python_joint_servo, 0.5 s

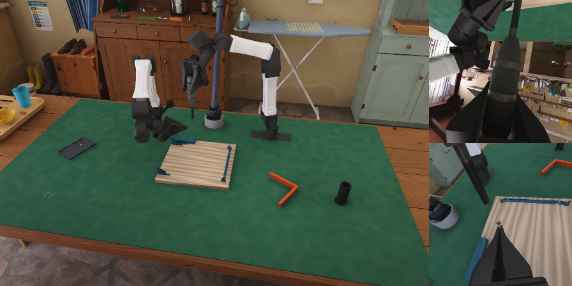R joints 13 15 109 71 31 74, 294 -73 154, -32 80 -50, 93 37 -1, 1. L joints 69 4 70 53 128 25, 290 -53 328, 80 -37 -47, 42 91 0, 35. Camera 1441 267 916, -80 -15 -58, -18 98 0
right.servo_j([0.229, 0.254, 1.910, 1.234, 0.545, 1.288])
right.gripper.move(0.001)
left.servo_j([1.209, 0.076, 1.224, 0.917, 2.234, 0.431])
left.gripper.move(0.035)

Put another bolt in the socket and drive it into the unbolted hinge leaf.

right.servo_j([0.310, 0.226, 1.955, 1.171, 0.502, 1.338])
right.gripper.move(0.000)
left.gripper.move(0.025)
